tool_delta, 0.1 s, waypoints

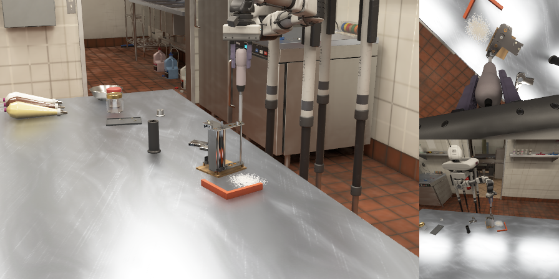R 96 307 1750, -1 100 -8, -99 0 16, 35. Base. Camera 648, 0 30 95, 100 1 0

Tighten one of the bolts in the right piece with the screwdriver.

R500500499500500500465 B500501500
